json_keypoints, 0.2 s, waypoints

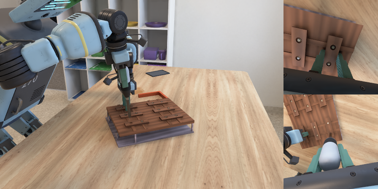R 570 -137 1010, 6 18 -98, 52 -85 -12, 36. L 520 36 829, 1 -1 -100, -55 84 -1, 29. Base. Camera 837 -894 1286, -24 90 -38, 97 25 -1
{"right": {"points": [562.7, -158.5, 1127.7, 555.9, -112.9, 1013.4, 584.9, -160.3, 1006.5]}, "left": {"points": [519.1, 37.4, 949.4, 506.4, 56.8, 829.1, 533.4, 15.7, 829.7]}, "base": [0.0, 0.0, 0.000]}

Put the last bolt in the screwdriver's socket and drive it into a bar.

{"right": {"points": [563.7, -158.8, 1128.1, 566.2, -128.3, 1011.6, 576.5, -145.2, 1009.1]}, "left": {"points": [519.9, 37.9, 948.9, 502.1, 65.0, 828.1, 540.0, 6.0, 829.7]}, "base": [0.0, -0.1, 0.000]}
